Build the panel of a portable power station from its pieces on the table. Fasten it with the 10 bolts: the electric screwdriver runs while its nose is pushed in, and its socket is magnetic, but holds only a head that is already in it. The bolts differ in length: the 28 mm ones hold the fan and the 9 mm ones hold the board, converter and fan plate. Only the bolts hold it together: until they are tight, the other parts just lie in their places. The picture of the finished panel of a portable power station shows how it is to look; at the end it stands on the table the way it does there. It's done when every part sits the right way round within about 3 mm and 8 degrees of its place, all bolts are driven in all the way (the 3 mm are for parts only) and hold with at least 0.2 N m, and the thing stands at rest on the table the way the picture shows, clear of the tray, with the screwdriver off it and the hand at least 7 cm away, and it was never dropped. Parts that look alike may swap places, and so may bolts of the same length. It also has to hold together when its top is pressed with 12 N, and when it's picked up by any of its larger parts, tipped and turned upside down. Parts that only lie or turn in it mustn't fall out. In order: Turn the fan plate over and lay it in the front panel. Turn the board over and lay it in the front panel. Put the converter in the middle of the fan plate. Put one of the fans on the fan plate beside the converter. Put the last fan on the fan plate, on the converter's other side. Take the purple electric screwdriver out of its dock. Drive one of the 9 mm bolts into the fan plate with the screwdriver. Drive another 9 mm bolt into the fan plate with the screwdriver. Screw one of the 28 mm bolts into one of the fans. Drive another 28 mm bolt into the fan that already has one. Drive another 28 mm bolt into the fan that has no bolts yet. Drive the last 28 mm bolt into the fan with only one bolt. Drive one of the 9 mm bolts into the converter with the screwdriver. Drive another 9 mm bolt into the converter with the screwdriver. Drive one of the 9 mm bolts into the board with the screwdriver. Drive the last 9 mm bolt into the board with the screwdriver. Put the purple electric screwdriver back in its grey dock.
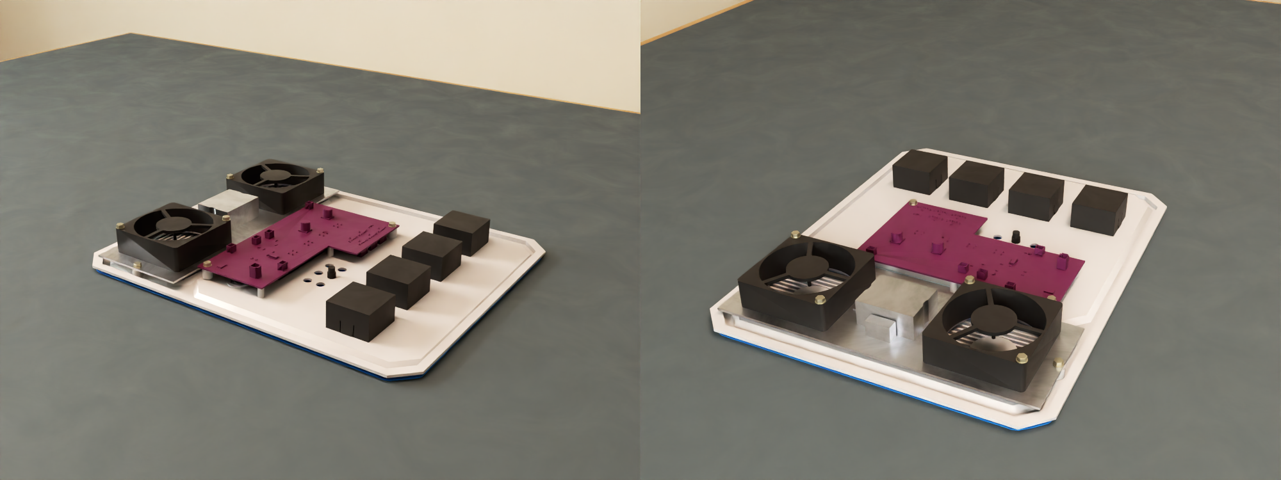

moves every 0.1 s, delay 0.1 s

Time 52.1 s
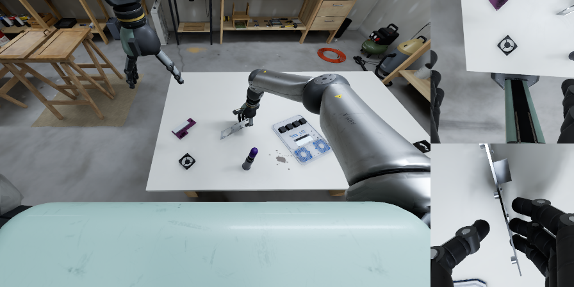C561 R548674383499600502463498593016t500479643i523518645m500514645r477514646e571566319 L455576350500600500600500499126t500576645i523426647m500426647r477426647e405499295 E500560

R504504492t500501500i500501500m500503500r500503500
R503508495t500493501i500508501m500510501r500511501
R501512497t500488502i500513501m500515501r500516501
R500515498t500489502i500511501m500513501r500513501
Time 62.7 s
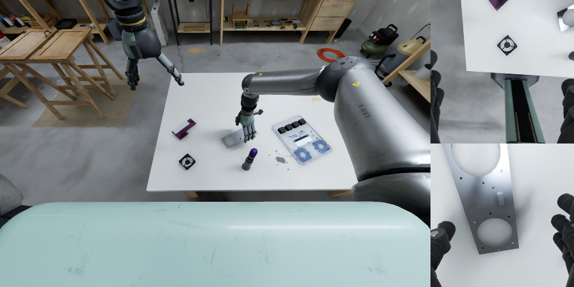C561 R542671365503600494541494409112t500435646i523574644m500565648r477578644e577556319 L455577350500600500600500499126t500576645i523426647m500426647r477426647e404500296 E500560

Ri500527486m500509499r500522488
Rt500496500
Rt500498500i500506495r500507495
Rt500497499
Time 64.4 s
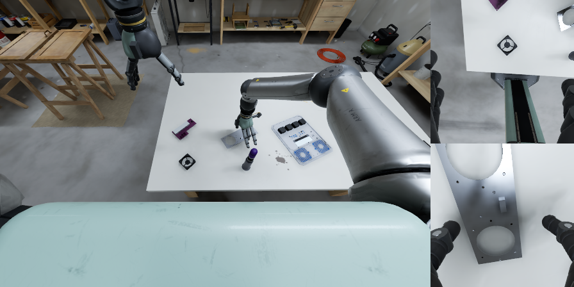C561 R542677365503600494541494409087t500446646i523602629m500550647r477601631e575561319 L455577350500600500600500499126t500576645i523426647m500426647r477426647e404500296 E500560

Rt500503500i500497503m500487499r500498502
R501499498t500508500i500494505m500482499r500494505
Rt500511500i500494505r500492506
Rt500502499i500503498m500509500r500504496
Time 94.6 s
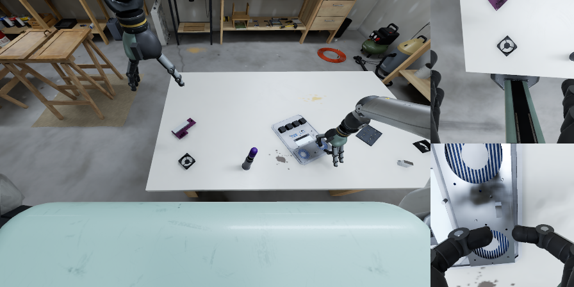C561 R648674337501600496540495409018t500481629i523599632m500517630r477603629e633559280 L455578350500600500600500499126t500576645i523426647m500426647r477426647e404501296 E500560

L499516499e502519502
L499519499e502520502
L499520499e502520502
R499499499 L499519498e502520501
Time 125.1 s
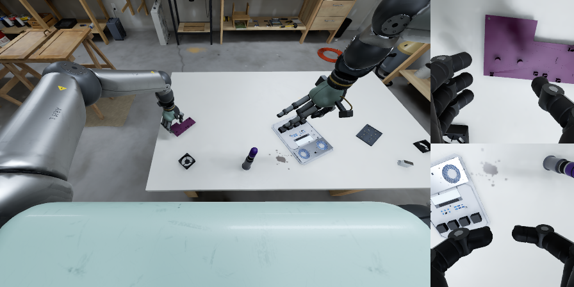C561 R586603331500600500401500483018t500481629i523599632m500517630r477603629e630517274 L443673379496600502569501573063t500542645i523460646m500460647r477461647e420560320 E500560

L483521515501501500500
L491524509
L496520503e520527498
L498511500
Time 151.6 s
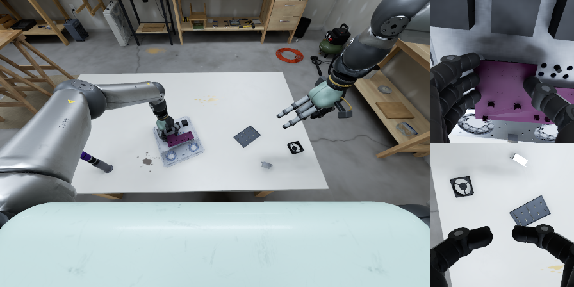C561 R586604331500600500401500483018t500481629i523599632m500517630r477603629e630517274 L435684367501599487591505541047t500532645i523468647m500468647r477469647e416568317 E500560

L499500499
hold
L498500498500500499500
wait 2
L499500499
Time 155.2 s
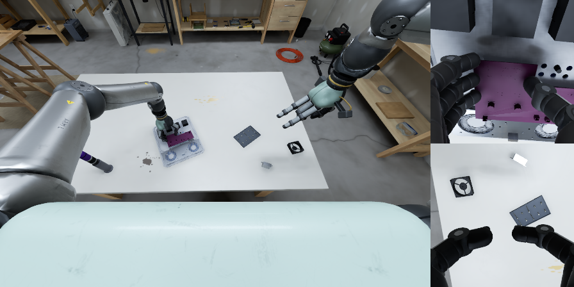C561 R586604331500600500401500483018t500481629i523599632m500517630r477603629e630517274 L434684367503599487591503541047t500532645i523469647m500468647r477469647e415568317 E500560

L500497499500500501500
L500496498500500502500
Lt500487497
L499497497
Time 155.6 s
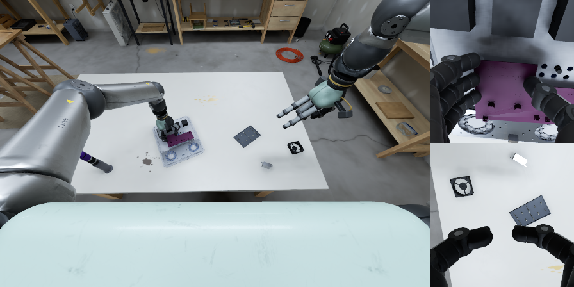C561 R586604331500600500401500483018t500481629i523599632m500517630r477603629e630517273 L435684366501599487591505541047t500533645i523469647m500468647r477470647e416567317 E500560

L499498497
L500499497
hold
hold
L500499498500500500500
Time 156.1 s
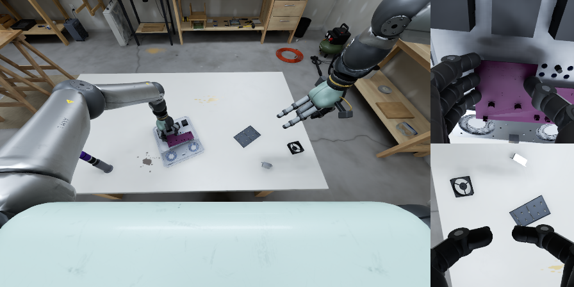C561 R586604331500600500401500483018t500481629i523599632m500517630r477603629e630517273 L435684366501599487591504542047t500533645i523469647m500468647r477470647e416567317 E500560

hold
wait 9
L499499497t500486496
hold
hold
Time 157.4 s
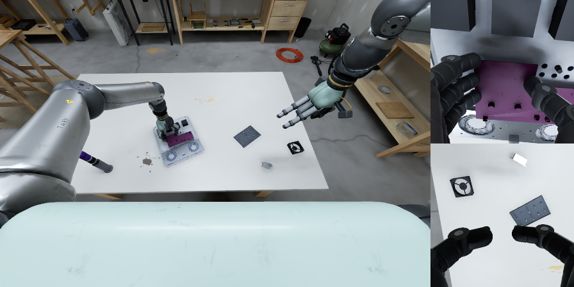C561 R586604331500600500401500483018t500481629i523599632m500517630r477603629e630517274 L435684366501599488591504542047t500533645i523469647m500468647r477470647e415567317 E500560

L500499497499500500500
L500499498t500486497
L501499498
L501499498500500500500
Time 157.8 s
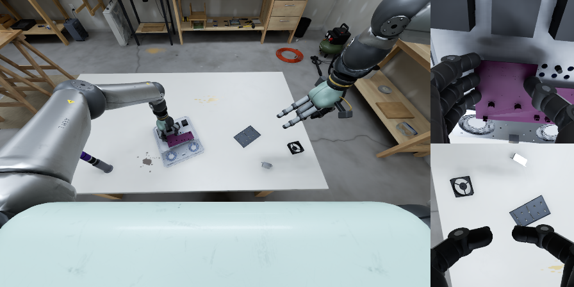C561 R586604331500600500401500483018t500481629i523599632m500517630r477603629e630517274 L435684366501599487591505542047t500533645i523469647m500468647r477470647e416568317 E500560

hold
L500499498
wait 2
L499499498500500499500
hold
L499499498499499499500
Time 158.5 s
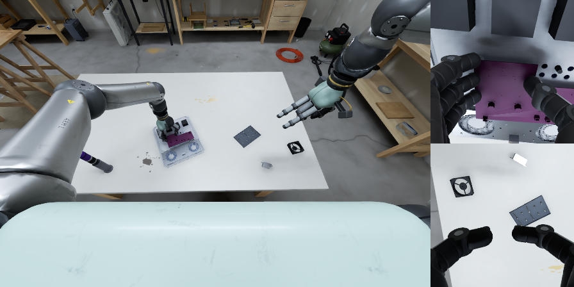C561 R586604331500600500401500483018t500481629i523599632m500517630r477603629e630517274 L435684366501599487591504542047t500533645i523469647m500468647r477470647e416568317 E500560

hold
L500500499
L500500499500501499500
hold
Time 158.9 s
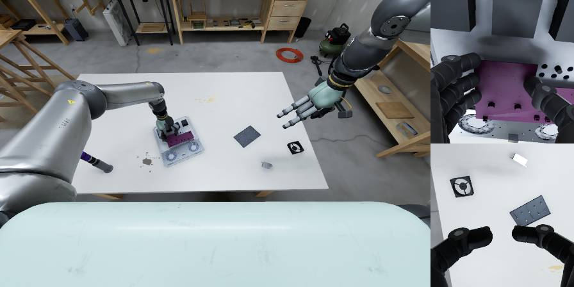C561 R586604331500600500401500483018t500481629i523599632m500517630r477603629e630517274 L435684367502599486591504542047t500533645i523469647m500468647r477470647e416568317 E500560

hold
L499500498
L499500498499500499500
hold
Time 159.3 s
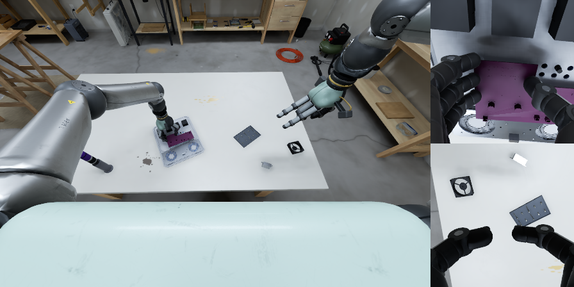C561 R586604331500600500401500483018t500481629i523599632m500517630r477603629e630517274 L435684367502599486591504542047t500533645i523469647m500468647r477470647e417568317 E500560

L499501498500500499500
L498501498
L498501498500500499500
hold
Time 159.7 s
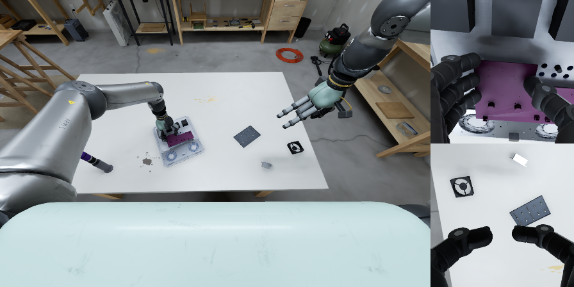C561 R586604331500600500401500483018t500481629i523599632m500517630r477603629e630517274 L434684367503599486591503542047t500533645i523469647m500468647r477470647e416568317 E500560

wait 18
L499500498
L499499498
L500498498500500501500
L500497497
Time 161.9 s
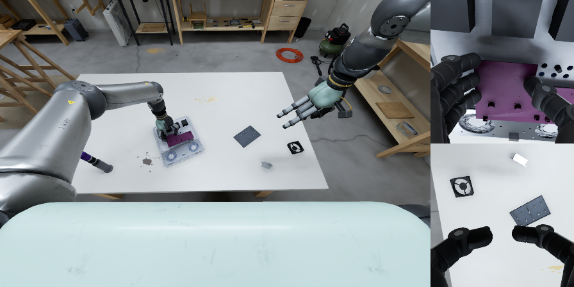C561 R586604331500600500401500483018t500481629i523599632m500517630r477603629e630517274 L435684366503599486591503542047t500533645i523469647m500468647r477470647e416568317 E500560

L500496497501500501500
L500495497501499502500
hold
L500496496
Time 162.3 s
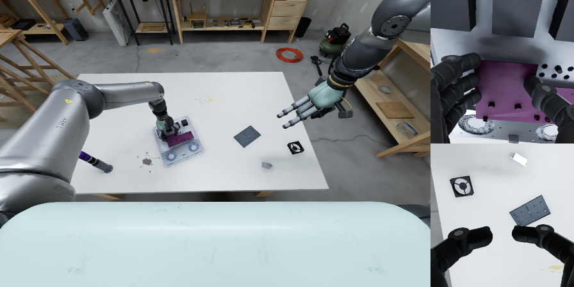C561 R586603331500600500401500483018t500481629i523599632m500517630r477603629e630517273 L435683366501599487591505542047t500533645i523469647m500469647r477470647e415567316 E500560

L499498496
L499500498t500488497i500507498m500508498r500504499
hold
hold
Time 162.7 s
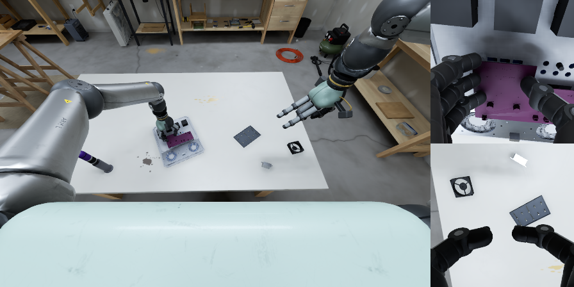C561 R586604331500600500401500483018t500481629i523599632m500517630r477603629e630517274 L435683366501599487590505542042t500529644i523470646m500469647r477477645e415567317 E500560

hold
hold
hold
hold
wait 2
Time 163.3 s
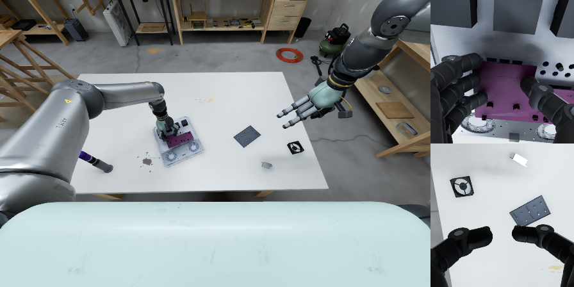C561 R586604331500600500401500483018t500481629i523599632m500517630r477603629e630517274 L435683366501599487590505542042t500529644i523470646m500469647r477477645e415567317 E500560

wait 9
Lt500490497i500506499m500507498r500499500
Lt500498499i500501500m500501499r500493501
Lt500508500i500493500m500494500r500486501
Lt500513500i500491500m500492500r500484501
Lt500514501i500490500m500491500r500486501
Lt500508501m500495500r500493501
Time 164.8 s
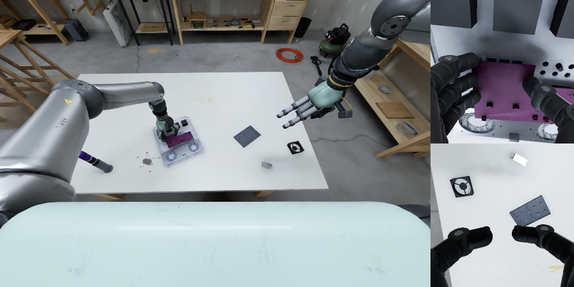C561 R586604331500600500401500483018t500481629i523599632m500517630r477603629e630517274 L435683366501599487590505542055t500536644i523463646m500463647r477464646e415567317 E500560

Li500498500m500498500r500498500
Lt500501500
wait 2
L500498499
L500495499
L500489499
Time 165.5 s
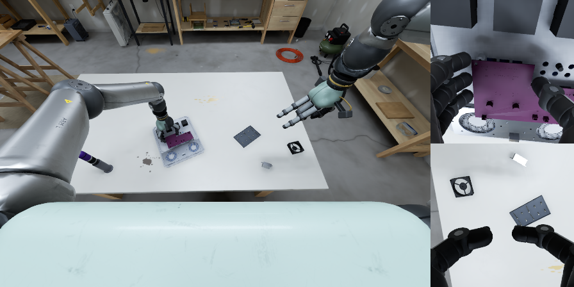C561 R586604331500600500401500483018t500481629i523599632m500517630r477603629e630517274 L435683366501599487590505542064t500542645i523460646m500460647r477460646e415567317 E500560

L499482499
L499477499
L499475498
L499478498
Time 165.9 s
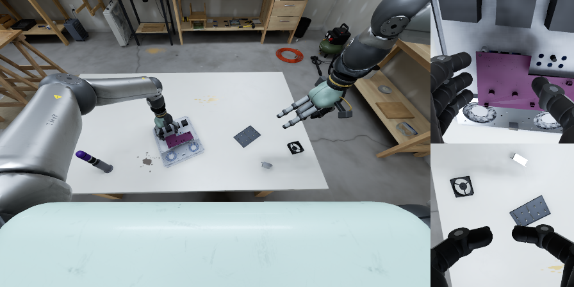C561 R586604331500600500401500483018t500481629i523599632m500517630r477603629e630517274 L435675366501599487590505542064t500542645i523460646m500460647r477460646e411560316 E500560

L499485498
L499492499
hold
L500498499
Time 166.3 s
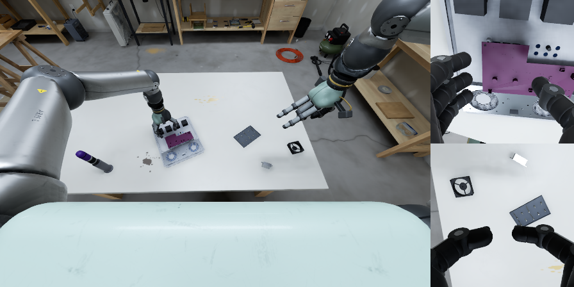C561 R586604331500600500401500483018t500481629i523599632m500517630r477603629e630517274 L434670366501599487590505542064t500542645i523460646m500460647r477460646e410558316 E500560

hold
hold
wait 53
L499503498501500500500
L498507498502499499500
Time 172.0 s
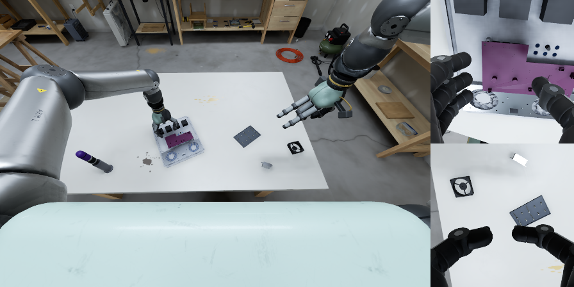C561 R586604331500600500401500483018t500481629i523599632m500517630r477603629e630517274 L434670366501599487590505542064t500542645i523460646m500460647r477460646e409558316 E500560

L498514497503498499500
L498521496504498498500
L498523496
L500521497
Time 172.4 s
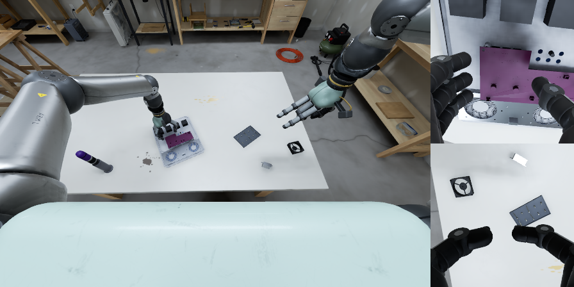C561 R586604331500600500401500483018t500481629i523599632m500517630r477603629e630517274 L434677365503600491589501545064t500542645i523460646m500460647r477460646e407563314 E500560

L501515498501500500500
L500510497
L500503499
L500501498
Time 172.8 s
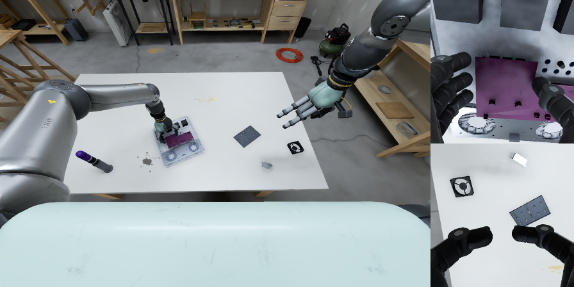C561 R586604331500600500401500483018t500481629i523599632m500517630r477603629e630517274 L434683364503600492589501545064t500542645i523460646m500460647r477460646e408566314 E500560

hold
hold
hold
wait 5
L499500499499500501500
